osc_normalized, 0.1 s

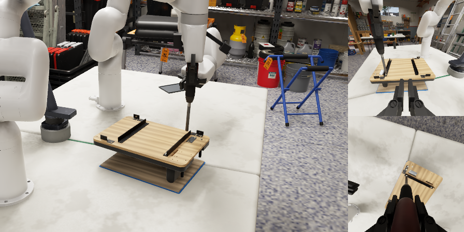R 471 -7 294, 2 2 -100, 25 -97 -1, 33. L 420 172 202, -26 -95 -18, -97 26 0, 8. Camera 670 -1010 610, -22 89 -40, 96 26 5

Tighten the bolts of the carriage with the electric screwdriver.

[0.000, 0.000, 0.000, 0.000, 0.000, 0.000, 1.00, 0.000, 0.000, 0.000, 0.000, 0.000, 0.000, 0.80]
